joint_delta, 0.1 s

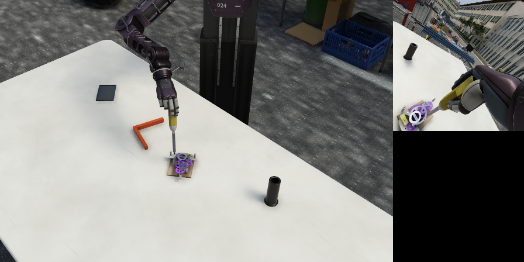R joints 40 47 -47 102 39 -46 28, 574 -158 238, 26 15 -95, 90 32 30, 21, tips 13 14 104, 20 47 105, 4 49 105, -8 37 47, -18 35 43. Torso joints 772. Base. Camera 1695 35 1164, -74 -8 -66, -11 99 1

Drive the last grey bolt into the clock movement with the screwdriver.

R536532462459659569352485t500511498i499496499m501493497r500500500l500500500 B500500500
